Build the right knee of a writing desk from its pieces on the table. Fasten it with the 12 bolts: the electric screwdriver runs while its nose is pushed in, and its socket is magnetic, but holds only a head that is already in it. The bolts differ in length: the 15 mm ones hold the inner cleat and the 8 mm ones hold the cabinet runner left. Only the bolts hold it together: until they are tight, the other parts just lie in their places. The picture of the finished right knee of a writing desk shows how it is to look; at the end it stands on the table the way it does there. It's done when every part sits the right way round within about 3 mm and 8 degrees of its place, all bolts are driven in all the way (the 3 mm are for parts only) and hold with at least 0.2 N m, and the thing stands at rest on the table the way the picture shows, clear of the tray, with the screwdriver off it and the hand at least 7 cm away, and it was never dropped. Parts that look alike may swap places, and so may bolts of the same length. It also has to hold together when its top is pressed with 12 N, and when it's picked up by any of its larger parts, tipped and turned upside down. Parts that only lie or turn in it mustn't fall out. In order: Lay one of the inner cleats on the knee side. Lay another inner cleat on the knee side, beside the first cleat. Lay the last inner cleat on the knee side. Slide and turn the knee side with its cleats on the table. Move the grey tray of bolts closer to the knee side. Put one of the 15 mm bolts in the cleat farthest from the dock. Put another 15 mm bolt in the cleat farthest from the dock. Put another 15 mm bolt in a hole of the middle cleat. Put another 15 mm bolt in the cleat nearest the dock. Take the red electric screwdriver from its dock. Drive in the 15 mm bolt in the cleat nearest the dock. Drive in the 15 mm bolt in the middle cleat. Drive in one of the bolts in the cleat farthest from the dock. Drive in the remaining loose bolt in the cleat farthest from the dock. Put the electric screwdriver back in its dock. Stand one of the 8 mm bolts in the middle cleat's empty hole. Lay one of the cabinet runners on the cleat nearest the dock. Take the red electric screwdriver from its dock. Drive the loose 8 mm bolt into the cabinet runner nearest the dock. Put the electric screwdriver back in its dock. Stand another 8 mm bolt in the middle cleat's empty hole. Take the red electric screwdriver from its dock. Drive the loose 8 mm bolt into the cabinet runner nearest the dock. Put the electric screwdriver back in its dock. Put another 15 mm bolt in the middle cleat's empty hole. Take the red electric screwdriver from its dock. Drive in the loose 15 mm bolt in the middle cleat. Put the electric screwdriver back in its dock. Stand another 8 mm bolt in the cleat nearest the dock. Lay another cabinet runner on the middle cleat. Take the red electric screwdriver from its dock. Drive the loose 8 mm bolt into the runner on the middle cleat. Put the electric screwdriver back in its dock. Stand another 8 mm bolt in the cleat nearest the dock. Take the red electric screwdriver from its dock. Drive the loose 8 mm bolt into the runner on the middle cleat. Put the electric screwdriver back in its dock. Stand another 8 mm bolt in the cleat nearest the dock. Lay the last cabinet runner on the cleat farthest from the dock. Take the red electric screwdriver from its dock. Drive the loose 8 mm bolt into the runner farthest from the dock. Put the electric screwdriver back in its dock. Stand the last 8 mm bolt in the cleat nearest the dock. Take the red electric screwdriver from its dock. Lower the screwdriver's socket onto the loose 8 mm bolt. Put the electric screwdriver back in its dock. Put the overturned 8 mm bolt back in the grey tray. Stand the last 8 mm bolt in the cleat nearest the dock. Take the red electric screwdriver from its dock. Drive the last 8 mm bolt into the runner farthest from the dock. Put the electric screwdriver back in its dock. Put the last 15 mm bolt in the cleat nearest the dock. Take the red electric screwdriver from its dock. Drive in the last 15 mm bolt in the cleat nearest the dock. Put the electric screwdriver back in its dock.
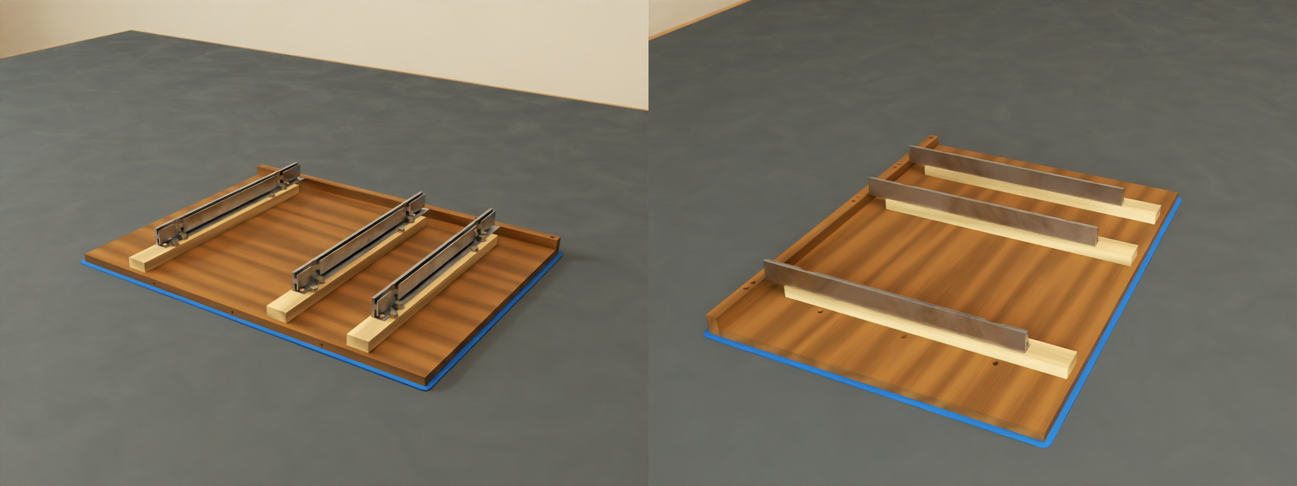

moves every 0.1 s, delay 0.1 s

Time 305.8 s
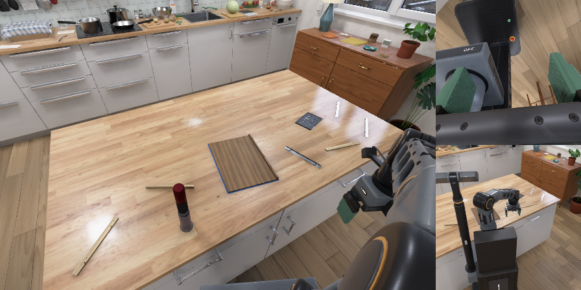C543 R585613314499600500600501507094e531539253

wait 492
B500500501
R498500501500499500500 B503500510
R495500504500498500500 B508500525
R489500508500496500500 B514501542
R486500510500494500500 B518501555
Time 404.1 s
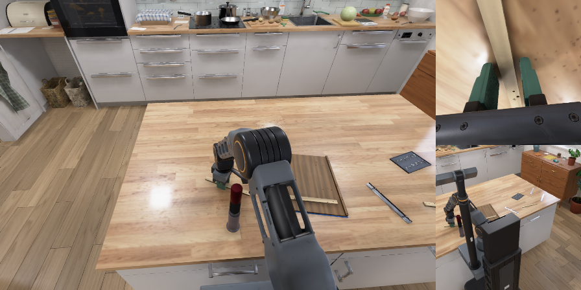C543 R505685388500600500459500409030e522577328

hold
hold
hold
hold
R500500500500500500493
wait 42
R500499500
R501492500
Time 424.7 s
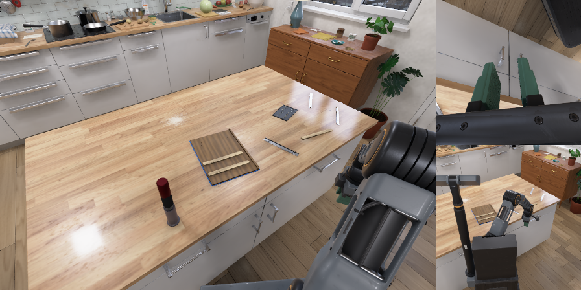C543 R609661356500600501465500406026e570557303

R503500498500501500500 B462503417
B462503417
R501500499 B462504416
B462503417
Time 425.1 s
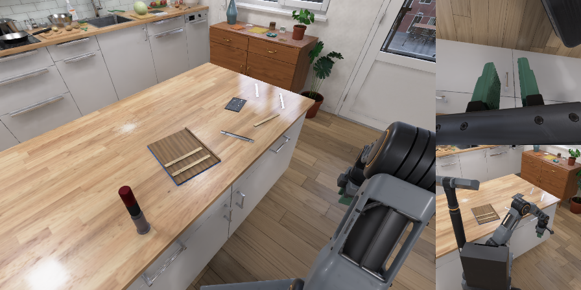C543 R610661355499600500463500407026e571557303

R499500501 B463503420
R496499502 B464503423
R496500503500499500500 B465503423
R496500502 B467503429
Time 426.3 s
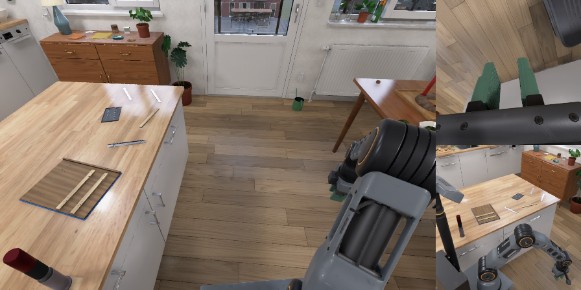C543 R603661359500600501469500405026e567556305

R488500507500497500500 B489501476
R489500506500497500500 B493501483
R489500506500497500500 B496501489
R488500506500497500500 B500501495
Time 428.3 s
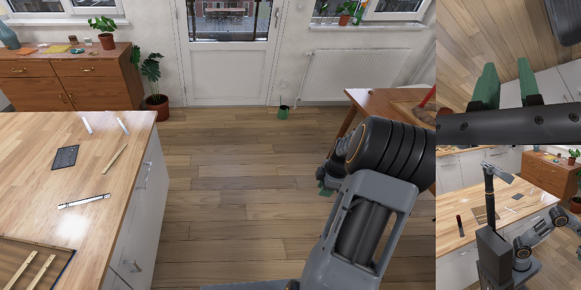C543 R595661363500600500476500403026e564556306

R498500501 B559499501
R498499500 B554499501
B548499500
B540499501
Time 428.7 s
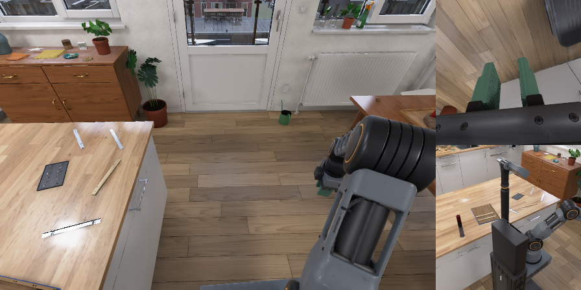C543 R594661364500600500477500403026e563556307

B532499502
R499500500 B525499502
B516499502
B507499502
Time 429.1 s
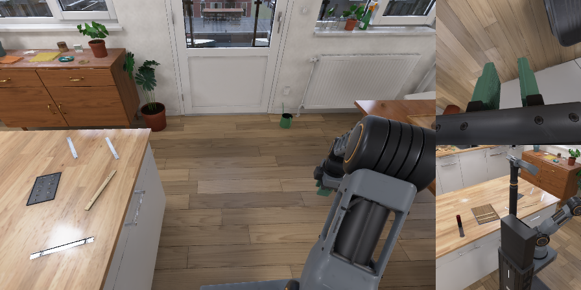C543 R594661364500600500477500403026e563556307

hold
R501499499
R502500499
R502500499
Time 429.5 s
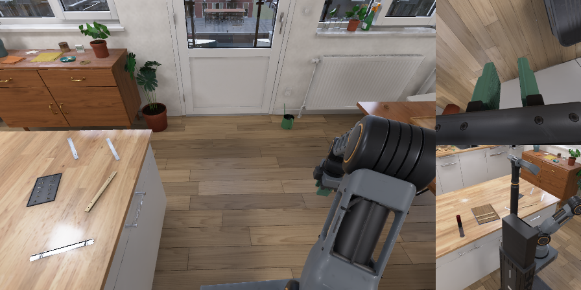C543 R594661364500600500477500403026e563556307

hold
hold
hold
hold
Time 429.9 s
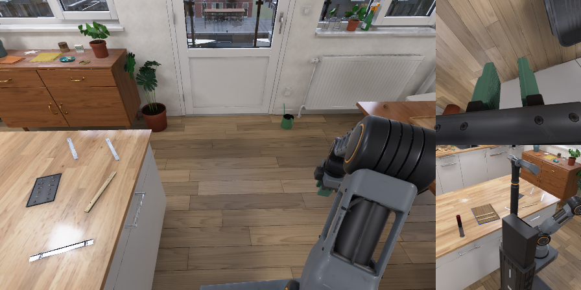C543 R594661364500600500477500403026e563556307

hold
B500500500
B501500500
B509500500
B523500500
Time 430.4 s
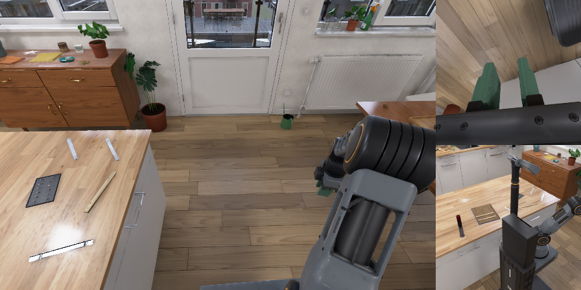C543 R594661364500600500477500403026e563556307

R499501502 B532500503
R497501503 B530500506
R496499501500499500500 B517501506
R497499500 B506500507
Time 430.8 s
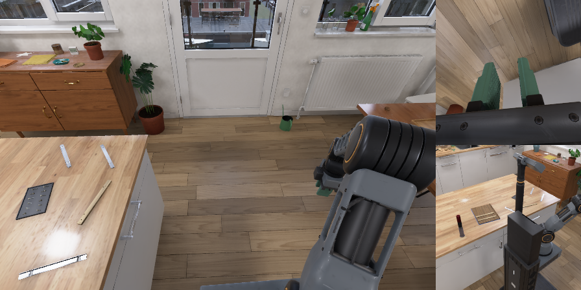C543 R593661364500600500477500403026e563556306

R498499499 B503500508
R498500501500499500500 B505501513
R494500503500498500500 B509501521
R490500504500498500500 B512501528
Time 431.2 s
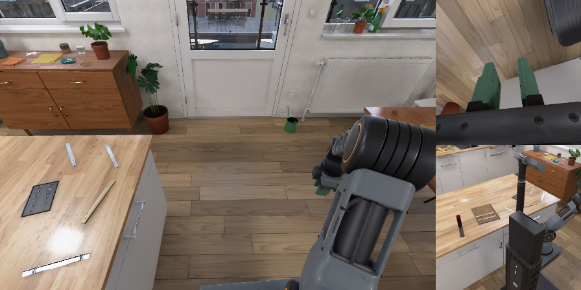C543 R592661365500600500479500402026e562556307

R487501506500497500500 B514501535
R487500506500497500500 B516501542
R488499505500497500500 B519501548
R488500505500497500500 B522502555
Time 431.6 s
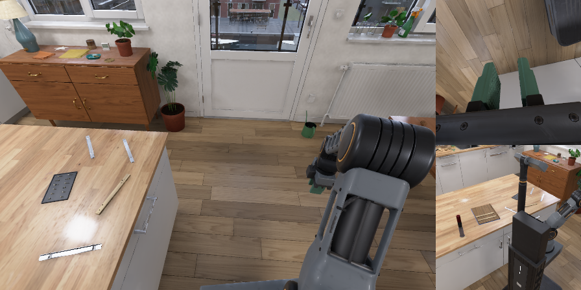C543 R587661367500600500483500402026e560556308

R488500505500497500500 B524502560
R489500504500497500500 B525502564
R491500503500498500500 B527502567
R492500503500498500500 B529503573
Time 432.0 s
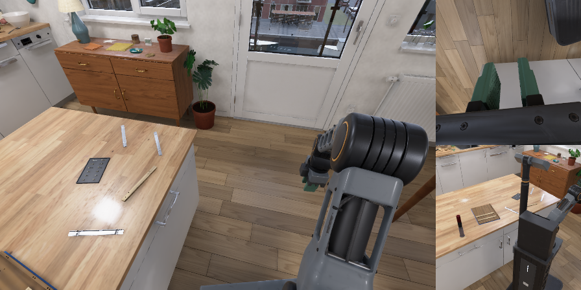C543 R582661369500600500487500401026e558556309

R492500503500498500500 B530503576
R493500502500498500500 B531503577
R495500501 B533503578
R496500502 B533503581
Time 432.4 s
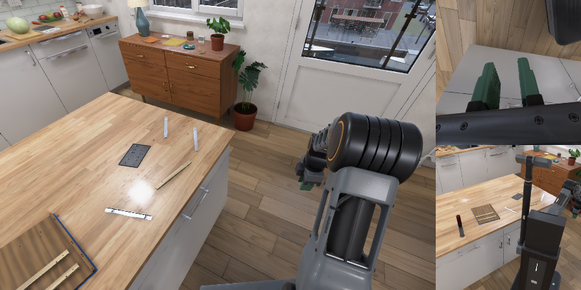C543 R579661370500600500490500401026e557556309

R496500502500499500500 B534503583
R496500501 B534503582
B534503582
B534503583
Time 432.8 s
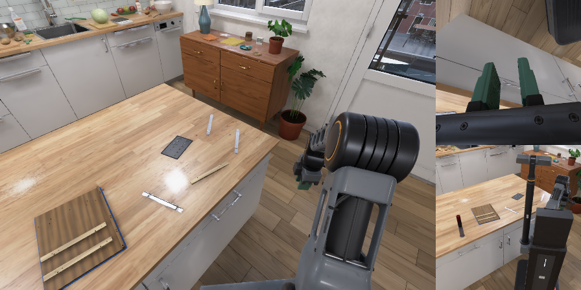C543 R577661370500600500491500400026e556556310

B533503581
R501500499 B532503579
R502500499 B531503578
R503500499500501500500 B530503574
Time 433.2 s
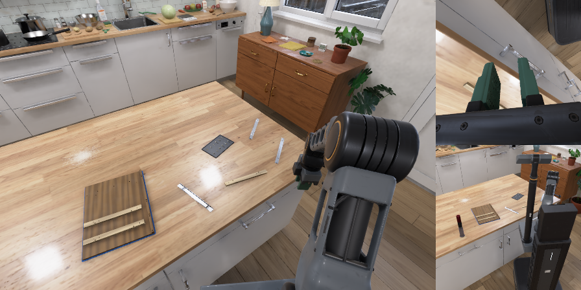C543 R577661370500600500491500400026e556556310

R505499498 B529503571
R506500498500501500500 B528503566
R507500497500502500500 B526503561
R508500497500503500500 B523502557
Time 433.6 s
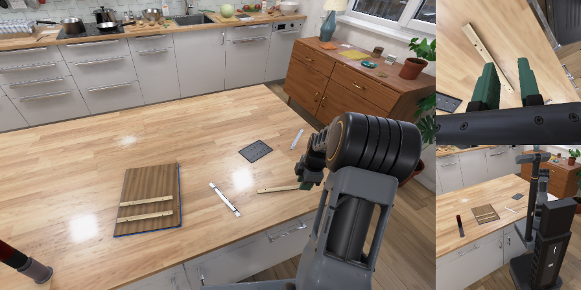C543 R579661370500600500490500401026e557556309

R508500497 B521502552
R508499496500502500500 B519502547
R508500497500502500500 B517502542
R510500496500502500500 B515502535
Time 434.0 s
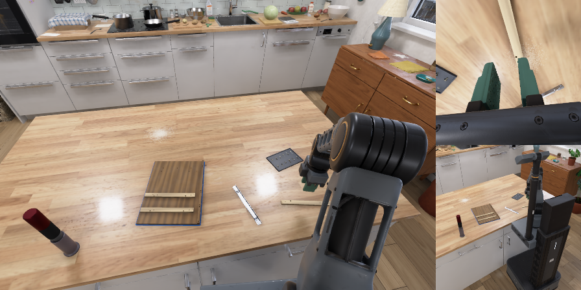C543 R583661368500600500486500401026e558556309

R511500495500503500500 B512502529
R511500496500503500500 B509502523
R512499495500503500500 B506502516
R512499495500503500500 B504501510
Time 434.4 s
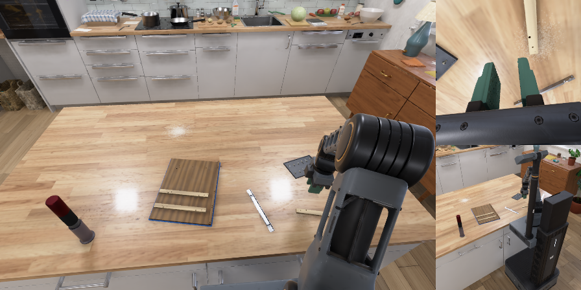C543 R587661367500600500483500402026e560556308

R511500495500503500500
R510500496
R507500497500502500500
R504500498
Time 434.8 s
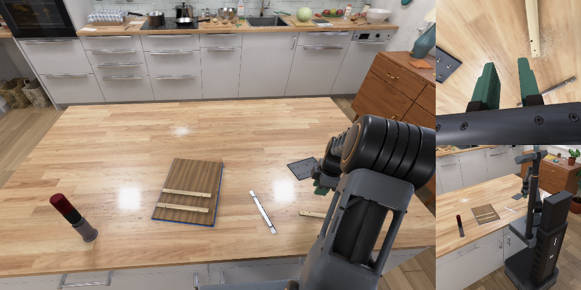C543 R592661365500600500479500402026e562556307

hold
hold
R500500500
R501500500
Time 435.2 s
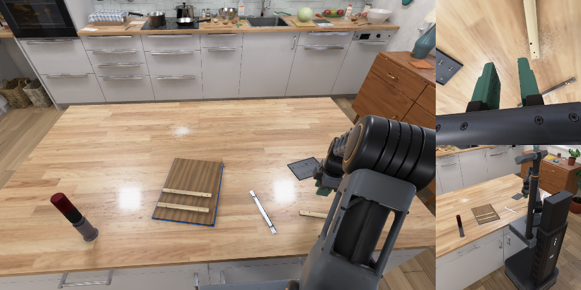C543 R593661364500600500477500403026e563556307

hold
R501500499
R500500500 B500500500
hold
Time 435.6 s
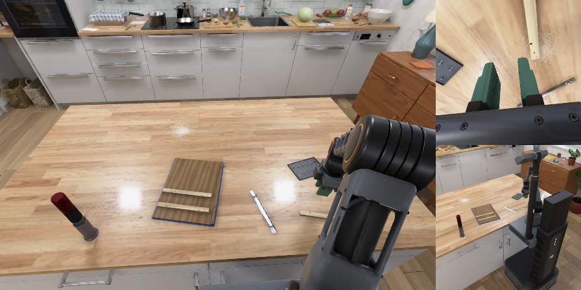C543 R594661364500600500477500403026e563556307

hold
hold
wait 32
R499501498500500500524
R496505493
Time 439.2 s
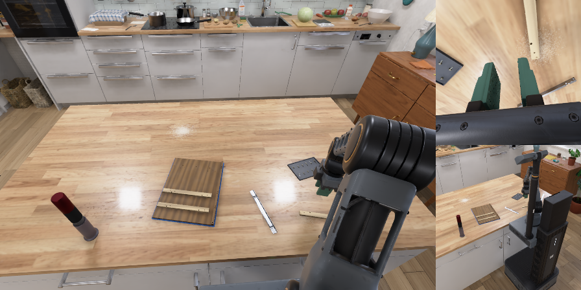C543 R593661364500600500477500403026e563556307

R491510486500499500500
R486516479500496500500
R484518477500495500500
R487514482500496500500
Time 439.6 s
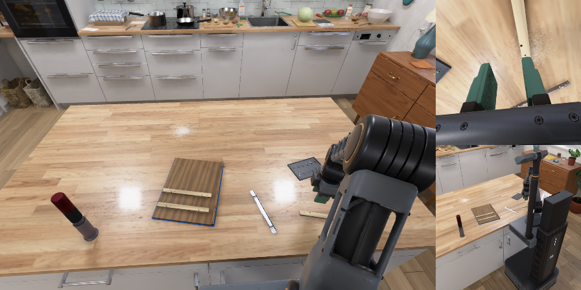C543 R590665358500600500480500402039e562555306

R492509489
R496504495
hold
hold
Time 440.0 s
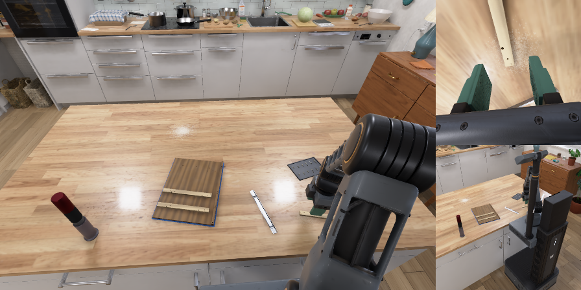C543 R586669353500600500483500401050e561554305

hold
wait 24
R503503499500500500480
R508509499
R514516499
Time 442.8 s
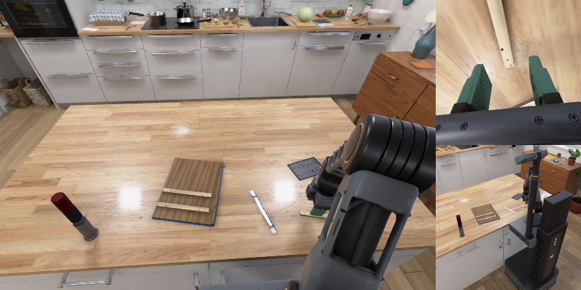C543 R586670353500600500483500401050e562554305

R518521500
R516523500
R510524499
R504520499
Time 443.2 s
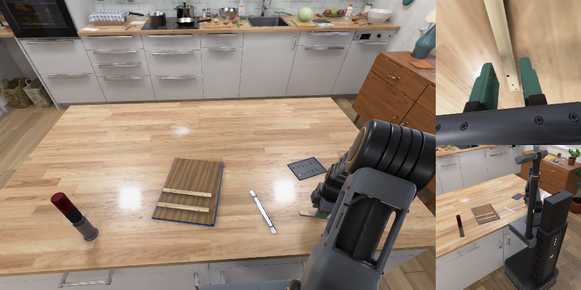C543 R593680353500600500483500401030e567560310

R501513500
R500507501
hold
hold
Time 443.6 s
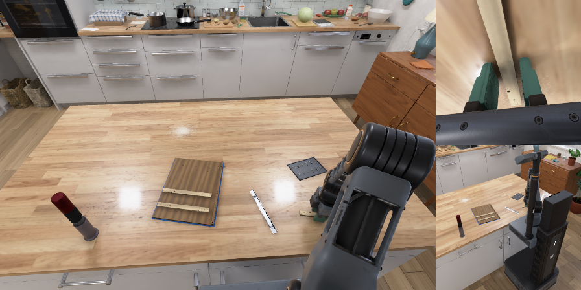C543 R594685353500600500483500401030e570564313

hold
hold
R500500500500499500480
hold
hold
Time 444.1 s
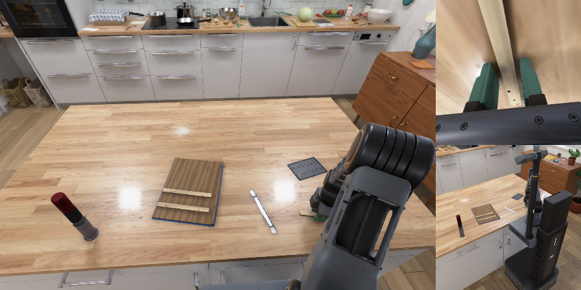C543 R594685353500600500484500401030e570564313

hold
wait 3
R500500500500500500493
hold
hold
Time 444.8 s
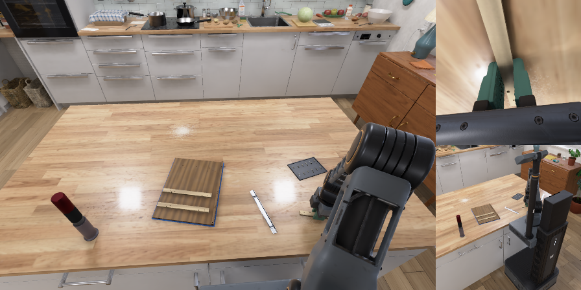C543 R594685353500600500484500401015e570564313

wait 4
R499494499
R499484499
R492476503501497500500
R483473509501493500500
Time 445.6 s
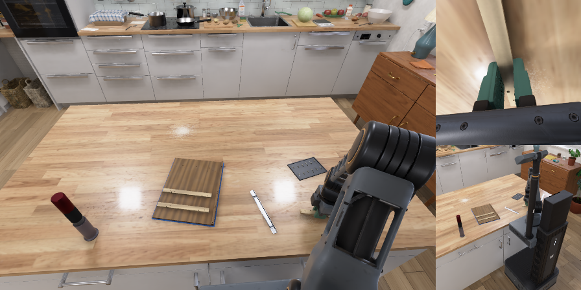C543 R593680353500600500485500401015e569562311

R473478516499484500500
R464488520498473501500
R460495522498467501500
R462497521498466501500
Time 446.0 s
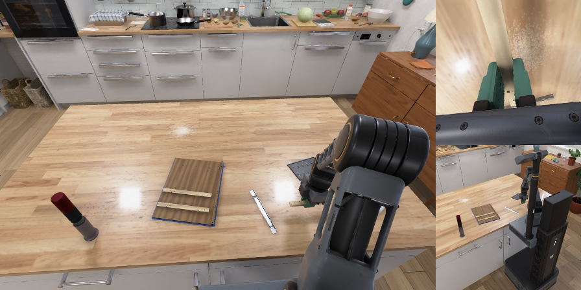C543 R580673360499600499515499401015e561557310

R464498520497466502500
R465498521497466502500
R466499521498466502500
R468499520498466503500
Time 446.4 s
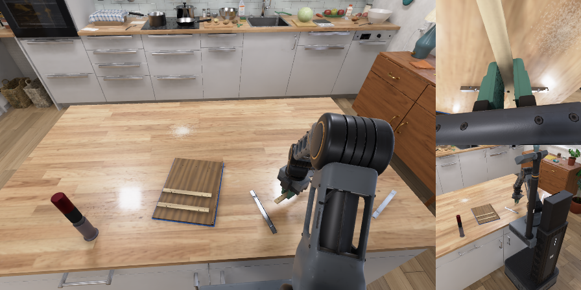C543 R565672369499600495562496422015e553559315

R469500518498466503500
R468499517499466502500
R468499516499466502500
R467498516498466503500
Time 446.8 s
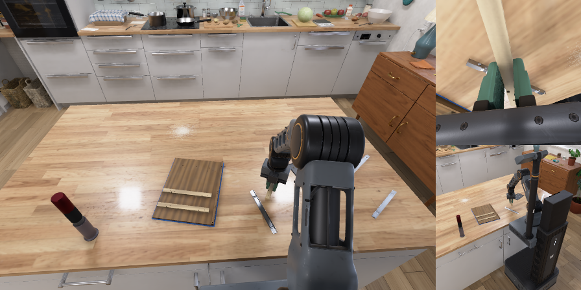C543 R551671376499600492593498463015e546563319

R467498517498466503500
R468498518499466503500
R468499518499465503500
R467499519499466503500
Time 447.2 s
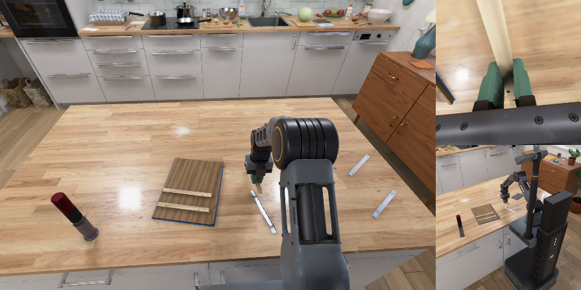C543 R537670384500599489599501514015e539567324

R466498519500466503500
R466497519500466503500
R465496521501466504500
R463497522501466504500
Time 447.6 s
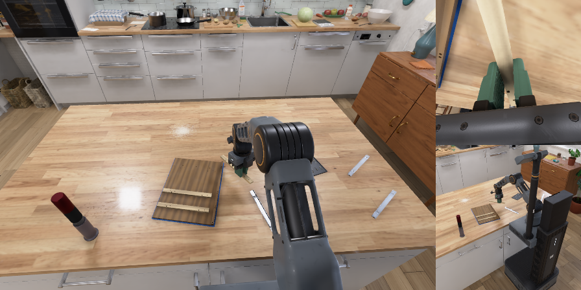C543 R522669392502599488578506562015e531573327

R461497523502466503500
R458496524503467503500
R457496525504469503500
R457496524506473503500
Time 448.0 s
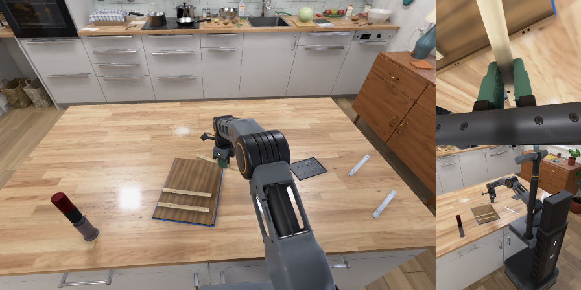C543 R504668403502600492538506592015e523581331

R465497520506481502500
R476499514504490502500
R487500508502496501500
R495500503
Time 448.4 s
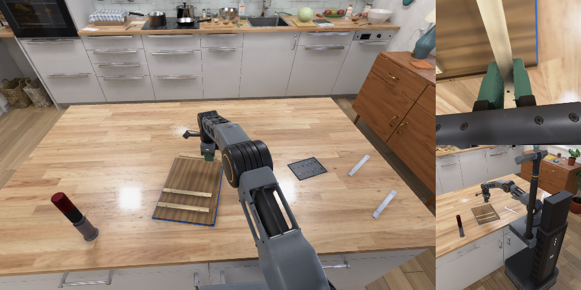C543 R490667410500600499514501599015e516591334

hold
hold
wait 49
R500501500
R497505499
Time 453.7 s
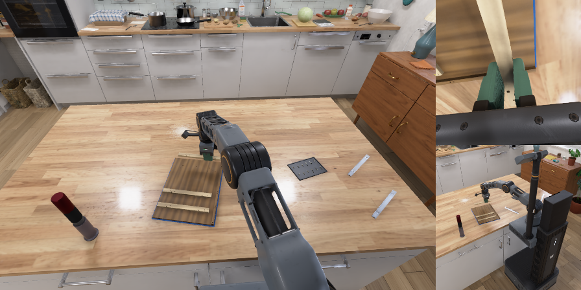C543 R490667411500600500513500599015e516592334

R494510497
R488518495500499500500
R483524494
R483524496
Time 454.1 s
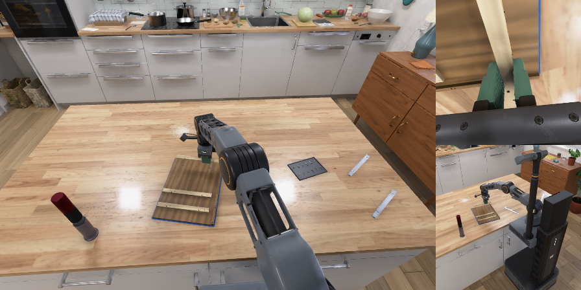C543 R488670410500600500513500599015e514595334

R488520497501500500500
R494515498
R498511499
R500506499
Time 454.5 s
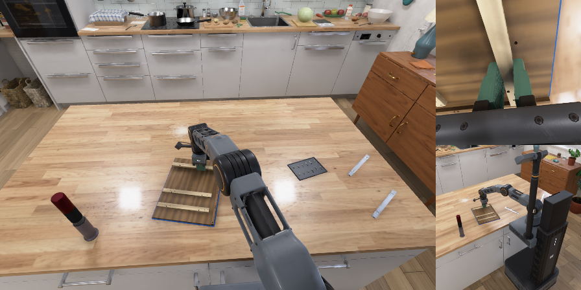C543 R482680408500600500513500599015e511600334

R500502500
hold
hold
hold
hold
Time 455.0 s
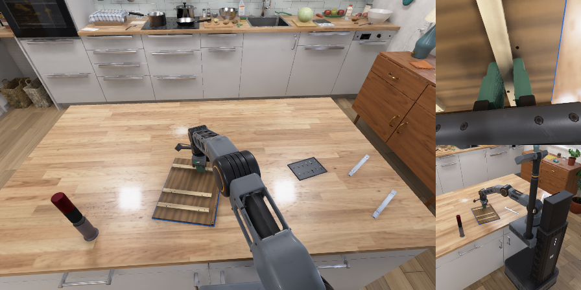C543 R482682408500600500513500599015e511601334

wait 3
R500501501
R501503502
R501503501
R500502500
R500502500
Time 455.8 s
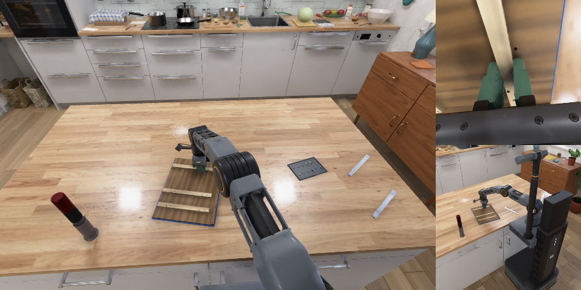C543 R482683408500600500513500599015e511602335

hold
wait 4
R500501500500500500514
R500501500500500500511
hold
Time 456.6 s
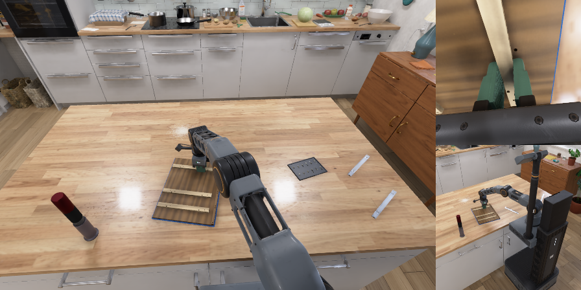C543 R482683408500600500513500599015e511602335

hold
hold
hold
hold
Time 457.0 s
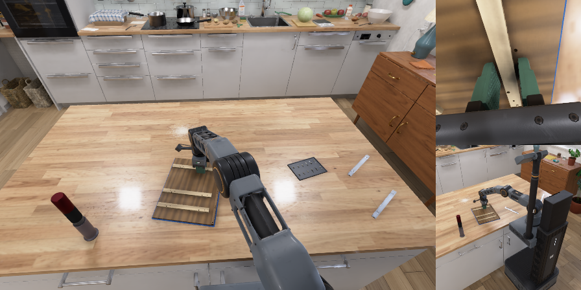C543 R482683408500600500513500599026e511603335

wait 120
R500495500
R500487500500500500503
R503480497500497500500
R507476492499492500500
